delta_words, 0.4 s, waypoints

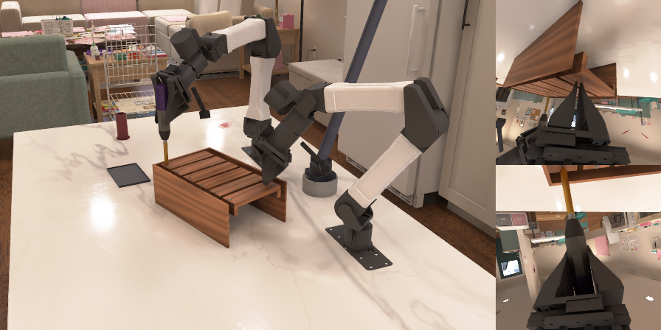R -220 442 1320, -53 50 -68, 79 0 -61, 30. L 47 558 1200, -62 78 6, -10 0 -100, 5. Camera 1443, 0 40 92, 100 0 0

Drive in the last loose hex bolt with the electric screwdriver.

R tipaway 0 close 10 L right 0 tipright 1
